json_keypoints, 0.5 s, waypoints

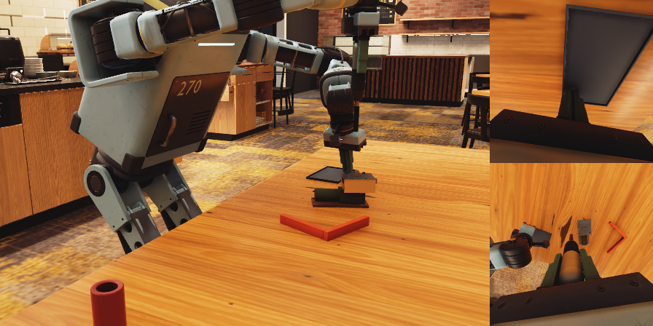R 521 58 316, -1 -1 -100, 52 -85 0, 32. L 443 260 18, 5 29 -95, -98 18 0, 2. Base. Camera 853 -1081 369, -48 85 -24, 87 49 -1
{"right": {"points": [522.6, 59.4, 435.9, 507.7, 80.3, 315.8, 534.8, 35.8, 316.0]}, "left": {"points": [437.2, 224.5, 132.6, 432.3, 261.9, 18.1, 454.3, 257.9, 18.0]}, "base": [0.0, 0.0, 0.000]}

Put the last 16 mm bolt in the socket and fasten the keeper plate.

{"right": {"points": [522.6, 59.4, 437.0, 516.1, 66.6, 316.9, 526.5, 49.5, 317.0]}, "left": {"points": [437.3, 224.6, 139.6, 433.5, 261.6, 25.1, 453.2, 258.0, 25.0]}, "base": [0.0, -0.2, 0.000]}
